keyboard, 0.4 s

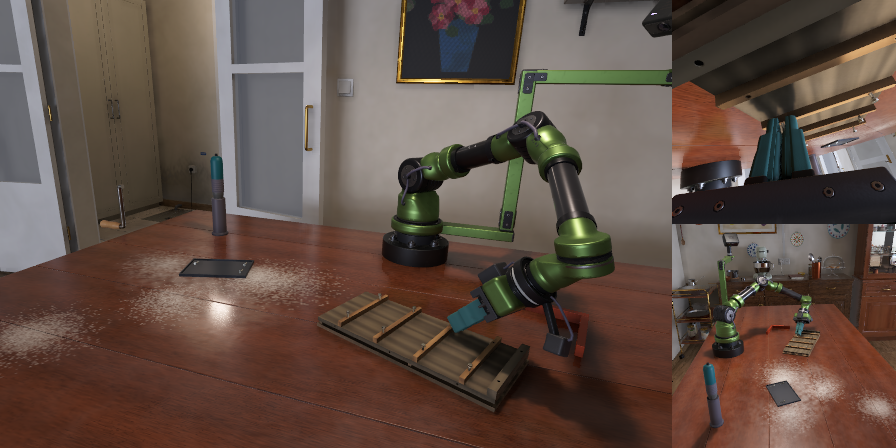R 212 326 592, -49 72 49, -78 -10 -62, 6. Camera 371, 1 27 96, 100 -3 0

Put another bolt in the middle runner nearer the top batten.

> r2 x6
